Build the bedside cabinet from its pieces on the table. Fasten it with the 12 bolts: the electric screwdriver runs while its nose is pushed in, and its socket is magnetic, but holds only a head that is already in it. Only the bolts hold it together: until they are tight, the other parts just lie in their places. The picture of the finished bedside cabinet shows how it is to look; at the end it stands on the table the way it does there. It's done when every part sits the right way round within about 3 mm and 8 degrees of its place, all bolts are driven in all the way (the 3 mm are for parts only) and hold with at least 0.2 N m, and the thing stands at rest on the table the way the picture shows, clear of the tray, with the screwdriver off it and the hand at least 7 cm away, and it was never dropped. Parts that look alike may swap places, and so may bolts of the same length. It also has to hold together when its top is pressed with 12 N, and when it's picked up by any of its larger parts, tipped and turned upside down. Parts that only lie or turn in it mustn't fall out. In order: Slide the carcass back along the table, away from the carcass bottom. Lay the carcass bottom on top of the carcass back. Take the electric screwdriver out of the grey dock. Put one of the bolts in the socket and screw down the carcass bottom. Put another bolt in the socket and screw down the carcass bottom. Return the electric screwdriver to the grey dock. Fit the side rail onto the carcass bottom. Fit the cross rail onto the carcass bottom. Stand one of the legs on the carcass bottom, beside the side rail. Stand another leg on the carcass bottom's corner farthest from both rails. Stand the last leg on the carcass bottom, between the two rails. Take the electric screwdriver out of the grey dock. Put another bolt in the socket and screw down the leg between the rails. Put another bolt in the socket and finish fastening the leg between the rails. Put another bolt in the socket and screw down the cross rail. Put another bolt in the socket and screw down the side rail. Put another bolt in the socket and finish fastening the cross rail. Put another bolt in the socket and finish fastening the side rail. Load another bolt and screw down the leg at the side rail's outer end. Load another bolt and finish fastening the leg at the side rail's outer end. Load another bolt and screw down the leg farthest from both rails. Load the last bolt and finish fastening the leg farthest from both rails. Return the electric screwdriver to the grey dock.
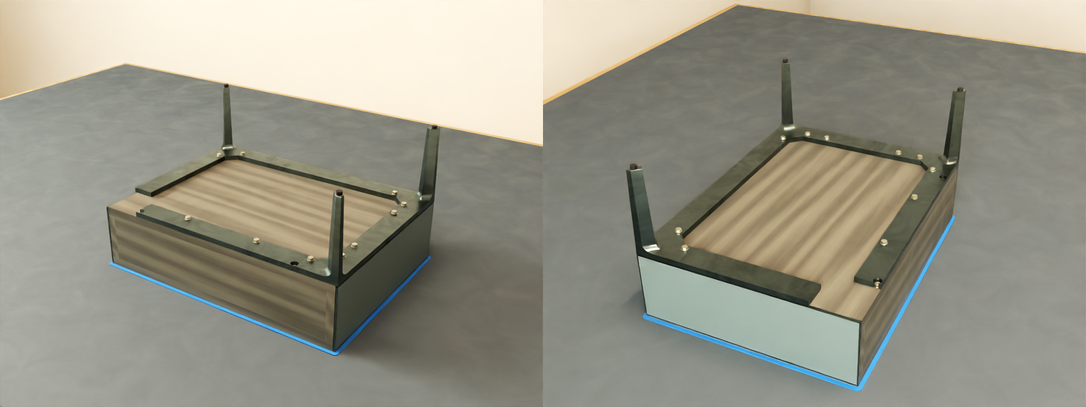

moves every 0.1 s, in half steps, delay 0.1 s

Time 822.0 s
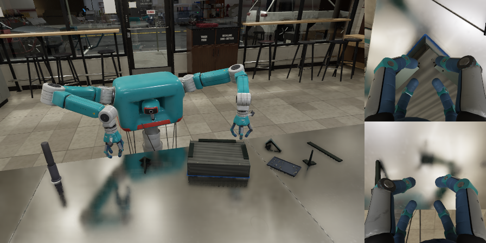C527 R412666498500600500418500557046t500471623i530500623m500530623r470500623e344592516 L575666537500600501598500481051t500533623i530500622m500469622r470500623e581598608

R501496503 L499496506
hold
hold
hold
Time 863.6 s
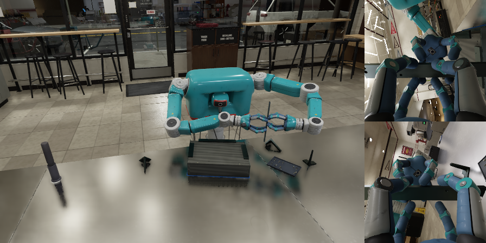C527 R605645529595500470515586548050t500468623i532500623m500532624r468500624e483657548 L610641528405499531515587547032t500522621i524500622m500477621r478500621e682622579

Rt500505499i493500499m500492498r508500498
Rt500510497i487500496m500486495r514500495
Rt500514495i480500493m500479492r521500492
Rt500514494i480500491m500479491r521500491
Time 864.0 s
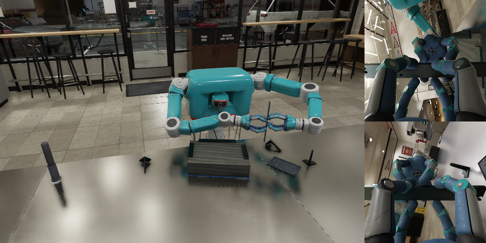C527 R605646529595501470515586548036t500475622i525500622m500524622r476500622e483657548 L610641528405499531515587547032t500522621i524500622m500477621r478500621e682622579

Rt500511496i482500493m500483493r517500493
Rt500510496i481500492m500482492r518500492
L498498504
Ri481500491m500482491
Rr518500491
hold
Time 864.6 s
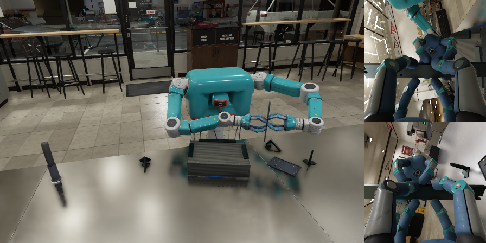C527 R605646529595500470515586548031t500478621i524500622m500522622r478500622e482657548 L610641528405499531515587547032t500522621i524500622m500477621r478500621e682622579

hold
hold
hold
hold
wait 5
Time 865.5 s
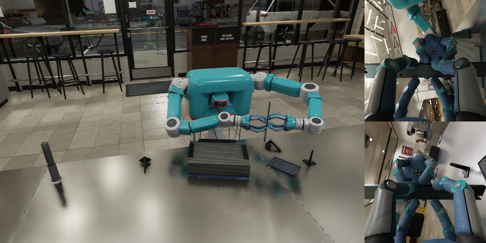C527 R605646529595500470515586548031t500478621i524500622m500522622r478500622e482657548 L610641528405499531515587547032t500522621i524500622m500477621r478500621e682622579

hold
hold
hold
hold
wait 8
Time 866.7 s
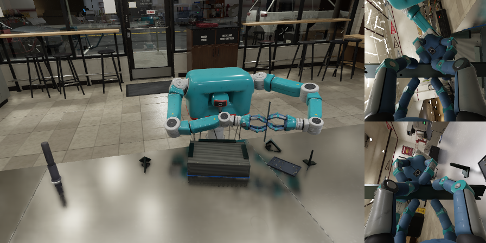C527 R605646529595500470515586548031t500478621i524500622m500522622r478500622e482657548 L610641528405499531515587547032t500522621i524500622m500477621r478500621e682622579

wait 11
Lr515500493
Lt500495498i488500495m500511496r510500496
Lt500502501i498500500m500501500r500500499
Lt500507502i505500501m500494502r493500502
Lt500508502i506500501m500492502r492500502
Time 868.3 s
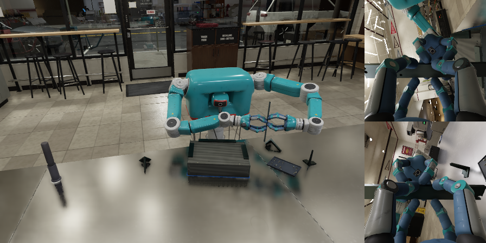C527 R605646529595500470515586548031t500478621i524500622m500522622r478500622e482657548 L610641528405499531515587547032t500523621i524500622m500477621r478500621e682622579

Lt500508502i507500502m500492502r492500502
L501498503t500503501i504500501m500493501r496500501
L513498498i501500500m500498500r499500500
L527498491t500499500
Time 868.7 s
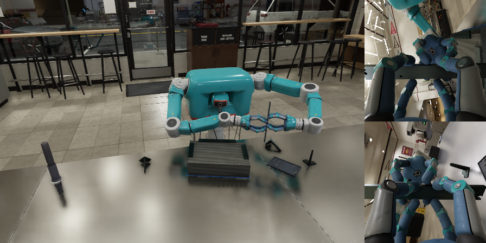C527 R605646528595501470515586548031t500478621i524500622m500522622r478500622e483657548 L610641528405499531515587547049t500531623i530500623m500469623r470500623e682622579

L543502491499500497500m500502500e498496499
L554504492497502494500t500499500i499500500r501500500
L543508500490504488500t500499500
R499498502 L524516510488506480500m500501500
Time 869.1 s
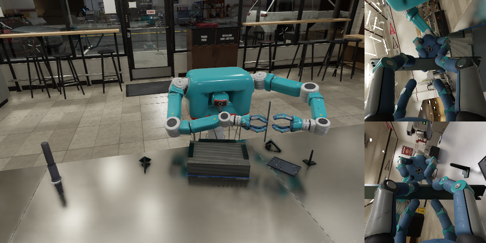C527 R605645529595501470515586548031t500478621i524500622m500522622r478500622e483657549 L620643526405503532518587545047t500530623i530500623m500470623r471500623e681621579

R496496500504500500500 L512518515485506477500t500499500m500501500
R492494498510502503500 L509518518482506475500m500502500r501500500
R488496496516502504500 L509518518483508473500t500499500i499500500m500501500
R486498493523504503500e489490492 L509518518484508474500i500500501
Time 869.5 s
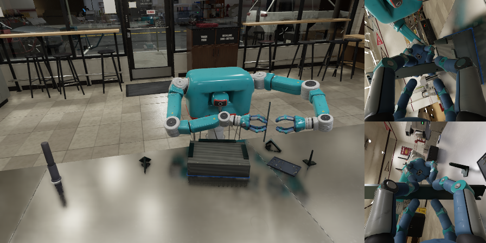C527 R604645528595503469514585551031t500478621i524500622m500522622r478500622e482656548 L623647528408521534533587535045t500529623i529500623m500471623r471500623e683617580

R482498491528504503500 L509520518484506474500t500499500i499500500m500501500
R480498490531504505500 L510518521483506473500
R479496489532504503500 L508516520482508475500t500499500i498500500r501500500
R479496489532504503500 L506518519483508476500i499500500m500501500
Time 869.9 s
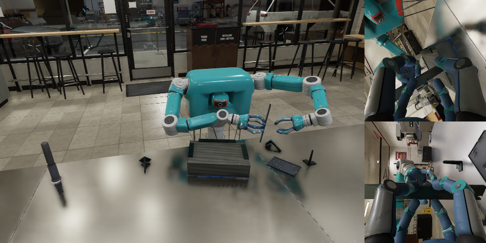C527 R601646525594512468514573567031t500478621i524500622m500522622r478500622e479651546 L625653532417543535552582523043t500528623i528500623m500472623r472500623e685612583

R480496487531506505500 L507520517484508474500t500495498i494500498m500507498r506500498e505468512
R480496487531506505500e483470493 L509520518484508474500t500499500i499500500m500501500r501500500
R479498489531506505500 L508518520484508474500e503474511
R479502489531506505500 L508520520487510473500i501500501m500499501r499500501
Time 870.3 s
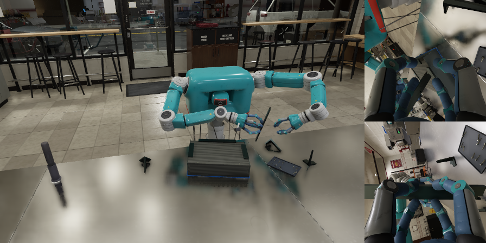C527 R595647522592524469515552584031t500478621i524500622m500522622r478500622e474643544 L627659537431565533570571508037t500525623i525500622m500475623r475500622e687606586

R480494490529508504500 L508512520485512472500t500500501
R477500492529510504500 L508518524487510473500t500499500i499500500m500501500
R480502492529510504500 L509520523486510475500r501500500
R481504488529512504500 L506520519487512473500t500498500m500502500
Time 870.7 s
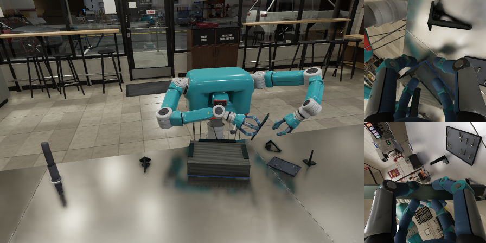C527 R591648519589535470519532593031t500478621i524500622m500522622r478500622e471638543 L629664541449580530583555496038t500526623i526500623m500475623r474500623e687600588

R481502488527514505500 L506520519487512473500t500499500i499500500m500501500r501500500
R480502492527514505500 L508520520487512473500m500501500
R480504490527514505500 L510518521487510473500i499500500r501500500
R481506488529516506500 L508518520486510475500t500499500m500501500
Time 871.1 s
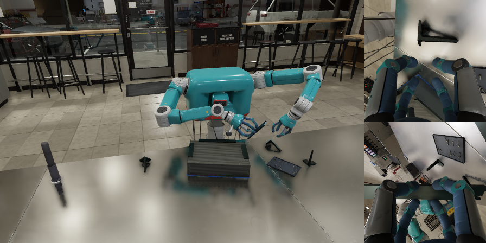C527 R586649517584544469528512595031t500478621i524500622m500522622r478500622e470636543 L631669545469592525592536483035t500525623i525500623m500476623r475500623e686597589

R480504490529516506500 L504518518488510476500i499500500r501500500
R480504490529514504500 L503514515489510478500
R481502488528514503500 L503510511493508483500
R481502488527514505500 L503506508497504489500
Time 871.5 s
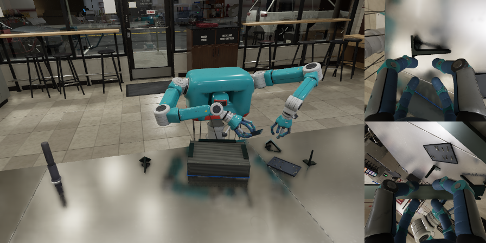C527 R582652514579554471539493592031t500478621i524500622m500522622r478500622e470634543 L633673548487597519595518474034t500524623i524500623m500477623r476500623e685594588

R482504491529514506500
R481504493529516506500 L501498503498500499500m500499500
R480504490527516505500 L499498502
R479502489524516506500
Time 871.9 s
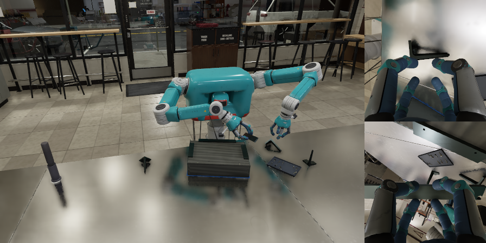C527 R578653511573563475550476583031t500478621i524500622m500522622r478500622e469632542 L633674548491598517595514473034t500524623i524500623m500476623r476500623e685594588

R479504489524520506500
R480506490523522508500
R482504491521522507500
R481504493521522507500
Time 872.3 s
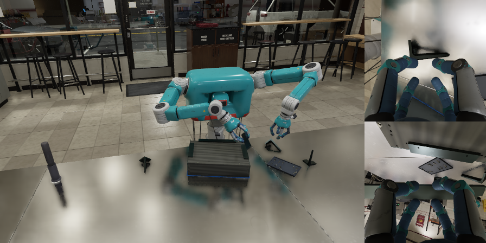C527 R573655509566571477563464569031t500478621i524500622m500522622r478500622e470631542 L633674548491598517595514473035t500524623i524500623m500476623r476500623e685594588

R480504492520524508500
R480502487520524508500
R481502488519524507500
R483504489520524506500
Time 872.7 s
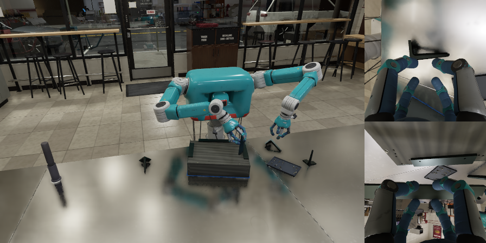C527 R568657506558578477576459550031t500478621i524500622m500522622r478500622e471628541 L633674548491598517595514473035t500524623i524500623m500476623r476500623e685594588

R482506491521522507500
R480506490520522508500
R480504490520524508500
R481502488520524508500
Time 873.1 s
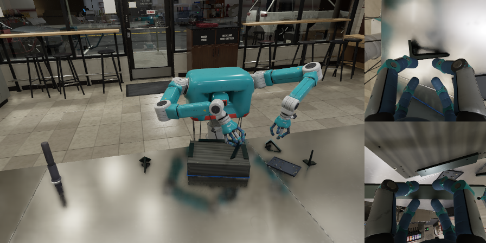C527 R564659503549585481585457529031t500478621i524500622m500522622r478500622e472627541 L633674548491598517595514473035t500524623i524500623m500476623r476500623e685594588

R480502490519524507500
R480504490519524507500
R480504490519526507500
R482502491516526508500
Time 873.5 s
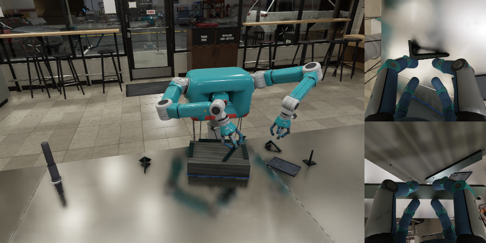C527 R560661501541590486591460506031t500478621i524500622m500522622r478500622e475625540 L633674548491598517595514473035t500524623i524500623m500476623r476500623e685594588

R482502491513526509500
R482502491511528510500
R482504491510528512500
R483504489510528512500
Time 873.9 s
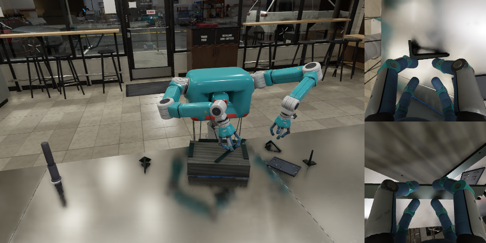C527 R556662499533594487593466485031t500478621i524500622m500522622r478500622e476624540 L633674548491598517595514473035t500524623i524500623m500476623r476500623e685594588

R481504488511528510500
R479504489510530512500
R480504490510530512500
R483504489508528511500
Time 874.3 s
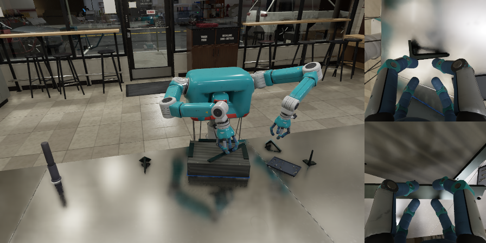C527 R551664496520597489589477460031t500478621i524500622m500522622r478500622e480622539 L633674548491598517595514473035t500524623i524500623m500476623r476500623e685594588

R483504489508528511500
R480502490511528510500
R482502491511528510500
R483504489510528512500
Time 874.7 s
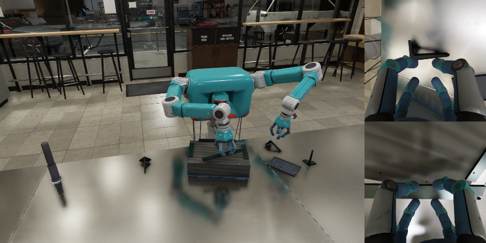C527 R547666494512599493581486443031t500478621i524500622m500522622r478500622e483621539 L633674548491598517595514473035t500524623i524500623m500476623r476500623e685594588

R481504488510528512500
R482504491509526509500
R485508494505520507500
R490512497503512506500
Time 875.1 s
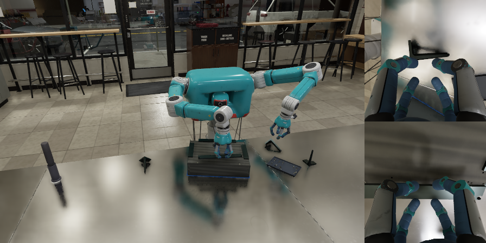C527 R543667491503600499567497426031t500478621i524500622m500522622r478500622e487620539 L633674548491598517595514473035t500524623i524500623m500476623r476500623e685594588

R498514499
R500514500
hold
hold
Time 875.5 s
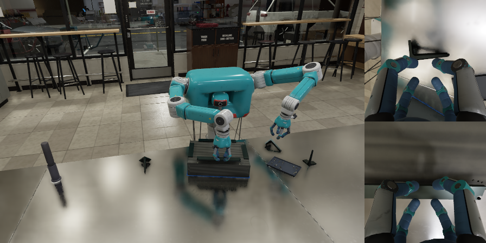C527 R542671490500600500563500423031t500478621i524500622m500522622r478500622e489622539 L633674548491598517595514473035t500524623i524500623m500476623r476500623e685594588

R501496503
hold
hold
hold
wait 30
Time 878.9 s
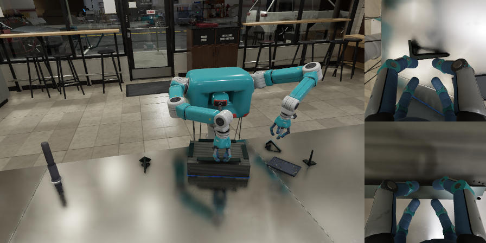C527 R542671491500600500563500423031t500478621i524500622m500522622r478500622e489622539 L633674548491598517595514473035t500524623i524500623m500476623r476500623e685594588

hold
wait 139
R499498502
R499500502
R499504502502500501500
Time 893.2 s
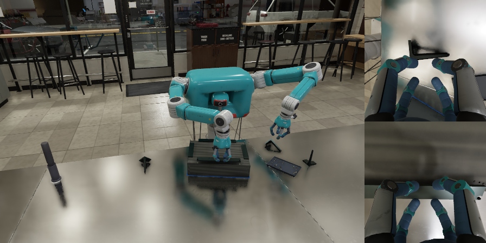C527 R542671491500600500563500423031t500478621i524500622m500522622r478500622e489622539 L633674548491598517595514473035t500524623i524500623m500476623r476500623e685594588

R501510503
R501510503502500501500
R501504503502500501500
R501500503502500501500
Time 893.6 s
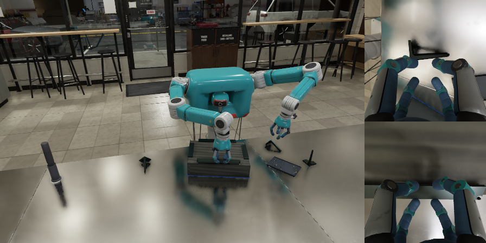C527 R542674491499600502563502423031t500478621i524500622m500522622r478500622e490624539 L633674548491598517595514473035t500524623i524500623m500476623r476500623e685594588

hold
hold
hold
hold
hold
hold
hold
hold
hold
hold
R499496502
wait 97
R502496501
hold
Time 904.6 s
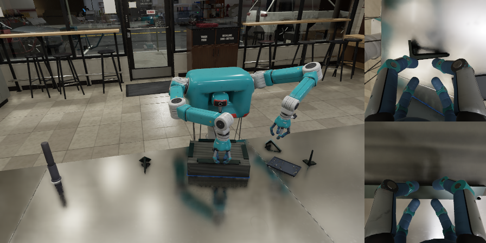C527 R542674491499600502563503423031t500478621i524500622m500522622r478500622e491624539 L633674548491598517595514473035t500524623i524500623m500476623r476500623e685594588

hold
R499498502
R499500502
R499502502
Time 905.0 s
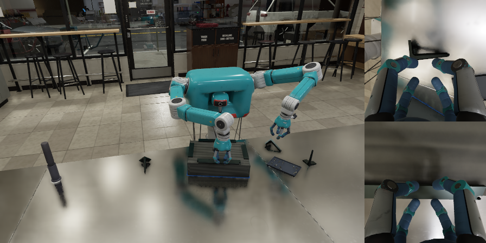C527 R542674491499600502563503423031t500478621i524500622m500522622r478500622e491624539 L633674548491598517595514473035t500524623i524500623m500476623r476500623e685594588

R501502503
hold
R501500503
hold
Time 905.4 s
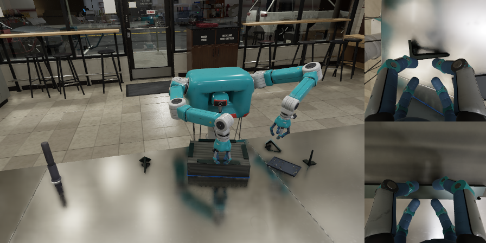C527 R542675491499600502564502423031t500478621i524500622m500522622r478500622e491624539 L633674548491598517595514473035t500524623i524500623m500476623r476500623e685594588

R501500503
R501502503
R499496502
R501496503
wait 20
R502498501
R504500502
hold
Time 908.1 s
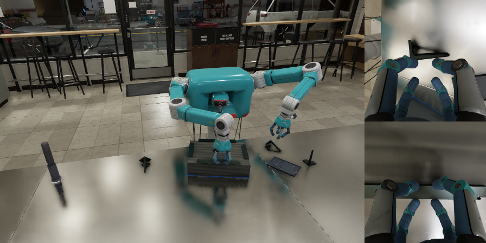C527 R542675491499600502564503423031t500478621i524500622m500522622r478500622e491624539 L633674548491598517595514473035t500524623i524500623m500476623r476500623e685594588

hold
R501500503
R499500502
R497502501
hold
R497500501
R498498499
hold
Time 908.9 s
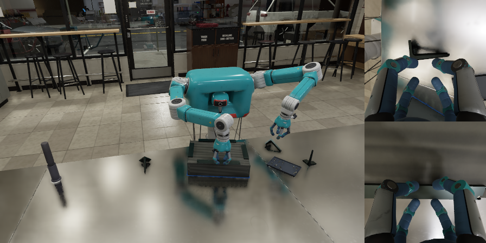C527 R542675491499600503564503423031t500478621i524500622m500522622r478500622e491624539 L633674548490598517595514473035t500524623i524500623m500476623r476500623e685594588

R499500497
hold
R501500498
R503500499
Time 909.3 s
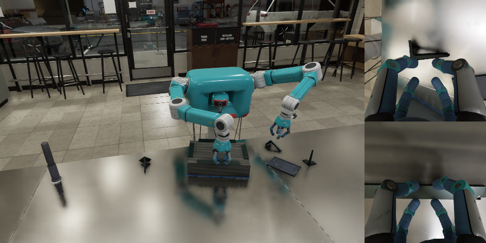C527 R542675491499600503564503423031t500478621i524500622m500522622r478500622e491624539 L633674548491598517595514473035t500524623i524500623m500476623r476500623e685594588

R504500500
R504500502
R503500504
R502500505
hold
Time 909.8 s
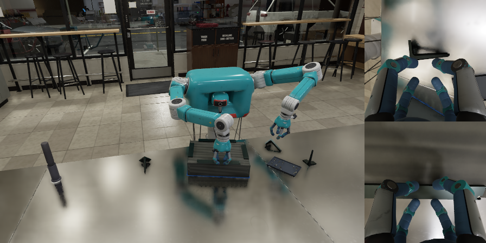C527 R542675491499600502564503423031t500478621i524500622m500522622r478500622e491624539 L633674548491598517595514473035t500524623i524500623m500476623r476500623e685594588

hold
R501500503
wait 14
Rt500508496i484500492m500485493r515500493
Rt500501499i493500497m500494497r505500497
Rt500493501i504500500m500506501r494500501
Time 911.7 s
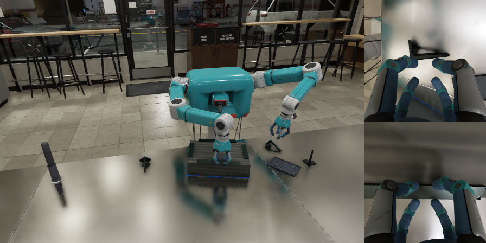C527 R542675491499600502564503423031t500478621i524500622m500522622r478500622e490624539 L633674548491598517595514473035t500524623i524500623m500476623r476500623e685594588

Rt500490502i508500501m500510501r489500501
Rt500489502i510500501m500512502r488500502
R500498500i508500501m500510501
Rt500498501i503500501m500504501r497500501
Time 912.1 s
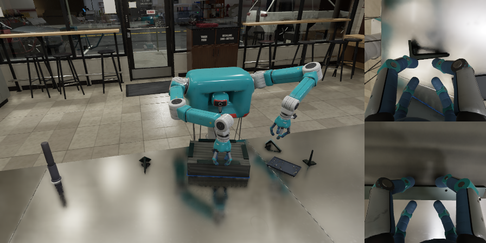C527 R542676491499600503564503423052t500467623i532500623m500533623r468500623e491625539 L633674548491598517595514473035t500524623i524500623m500476623r476500623e685594588

hold
R499494502t500501500m500499500
R501490503i499500500
R499482502
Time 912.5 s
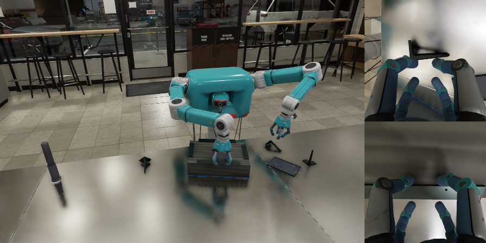C527 R542675491499600502563503423053t500467623i533500623m500533623r467500623e491624539 L633674548491598517595514473035t500524623i524500623m500476623r476500623e685594588

R497474501
R490468502t500492500i508500500m500508500r492500500
R479468505t500489500i510500500m500510500r490500500
R468470506t500493500i507500500m500507500r493500500
